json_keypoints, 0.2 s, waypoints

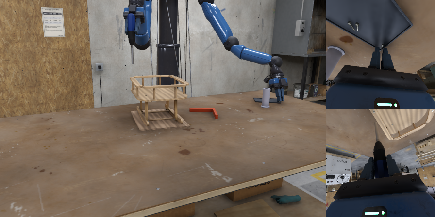R 648 -380 412, 57 -23 -79, 39 92 1, 36. L 592 502 23, 34 2 -94, -5 100 0, 10. Base. Camera 1982 -561 406, -94 23 -26, 24 97 0
{"right": {"points": [579.9, -351.7, 506.3, 637.3, -405.7, 411.5, 659.1, -353.7, 411.8]}, "left": {"points": [551.2, 499.2, 136.0, 591.6, 516.6, 23.3, 593.2, 486.7, 23.3]}, "base": [0.0, 0.0, 0.000]}

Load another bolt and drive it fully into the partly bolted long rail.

{"right": {"points": [579.6, -351.0, 507.4, 644.1, -388.4, 412.8, 651.9, -369.7, 412.9]}, "left": {"points": [550.4, 498.3, 149.8, 591.0, 515.8, 37.2, 592.6, 485.8, 37.2]}, "base": [0.1, 0.0, 0.000]}
